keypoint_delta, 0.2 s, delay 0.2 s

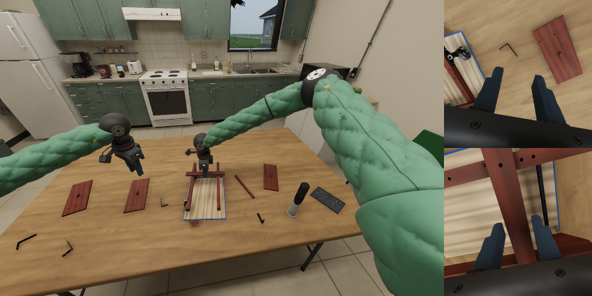R -90 628 610, 1 100 0, -3 0 100, 35. L -354 461 459, 0 100 0, -88 0 47, 38. Base. Camera 1500, 0 60 80, 100 0 0

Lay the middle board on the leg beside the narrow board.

R505464500501501500500501500 L485518510490500479512500522 B500500500
